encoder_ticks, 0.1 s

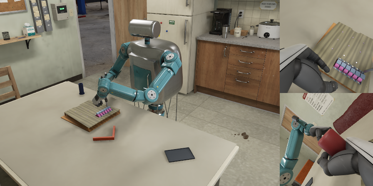R joints 8 39 -26 120 112 -31 17, 379 -49 191, -26 97 3, 96 26 -4, 0, tips 34 65 102, 21 40 65, 6 39 65. L joints 65 13 -37 75 70 -99 34, 510 35 178, -66 -34 -68, -74 44 50, 14, tips 15 -26 124, 15 -68 125, 7 -44 74. Torso joints 268. Base. Camera 1214 1259 899, -58 -69 -43, -76 65 -3
2136,2494,1755,3411,3319,1691,2246,0,34,65,102,21,40,65,6,39,65,2784,2190,1632,2903,2843,925,2439,14,15,-26,124,15,-68,125,7,-44,74,268,0,0,2048

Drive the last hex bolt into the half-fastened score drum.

2132,2489,1756,3402,3320,1685,2232,0,34,66,102,21,48,58,5,47,57,2784,2190,1632,2904,2843,925,2439,14,15,-27,124,15,-68,125,6,-44,74,268,0,0,2048
